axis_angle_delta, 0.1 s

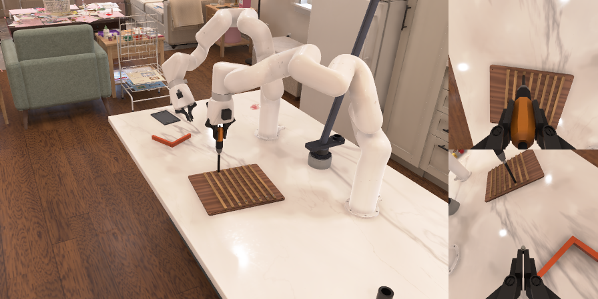R 426 -440 883, -7 71 -70, 90 -26 -35, 2. L 439 -104 958, 2 -3 -100, -100 -1 -2, 27. Camera 1141 1253 1740, -41 -77 -49, -89 46 2

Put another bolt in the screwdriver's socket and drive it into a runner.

right position: -0.6 3.7 0.3; rotation: 0.69 -0.62 0.37 9.6; gripper: 0.0
left position: -0.2 0.2 -0.8; rotation: 0.68 0.69 -0.26 0.8; gripper: 0.1
